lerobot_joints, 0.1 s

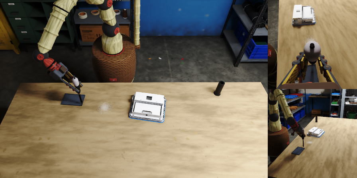R joints 39 10 35 88 37 69 -137, 509 -184 931, 15 60 -78, 98 -22 2, 29. Torso joints 124. Base. Camera 1373 171 1893, -66 0 -75, 0 100 0
{"j1.pos": 39.0, "j2.pos": 10.3, "j3.pos": 34.7, "j4.pos": 88.3, "j5.pos": 37.5, "j6.pos": 69.5, "j7.pos": -137.3, "grip.pos": 22, "t1.pos": 123.9, "forward.pos": 0.0, "left.pos": 0.0, "turn_left.pos": 0.0}

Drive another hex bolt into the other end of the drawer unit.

{"j1.pos": 39.3, "j2.pos": 10.5, "j3.pos": 34.9, "j4.pos": 88.3, "j5.pos": 37.5, "j6.pos": 69.3, "j7.pos": -137.8, "grip.pos": 0, "t1.pos": 123.9, "forward.pos": 0.0, "left.pos": 0.0, "turn_left.pos": 0.0}
